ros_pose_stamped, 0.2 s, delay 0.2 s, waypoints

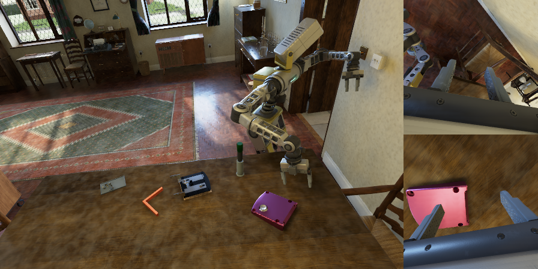R 401 -558 158, 26 -4 -96, 95 20 25, 100. L 396 294 283, 25 -33 -91, 89 -28 35, 52. Base. Camera 616 -1348 987, -59 58 -57, 75 65 -11
right_pose: {position: {x: 0.4012, y: -0.5583, z: 0.1582}, orientation: {x: 0.631, y: 0.764, z: 0.067, w: 0.116}}
right_gripper: {position: 0.1000}
left_pose: {position: {x: 0.3955, y: 0.2940, z: 0.2831}, orientation: {x: 0.801, y: 0.560, z: 0.008, w: 0.213}}
left_gripper: {position: 0.0516}
base: {forward: 0.0000, left: 0.0000, turn_left: 0.000}

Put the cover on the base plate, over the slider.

right_pose: {position: {x: 0.4039, y: -0.6223, z: 0.1282}, orientation: {x: 0.518, y: 0.842, z: 0.006, w: 0.151}}
left_pose: {position: {x: 0.3963, y: 0.2944, z: 0.2828}, orientation: {x: 0.801, y: 0.560, z: 0.008, w: 0.213}}
base: {forward: 0.0004, left: 0.0001, turn_left: -0.001}
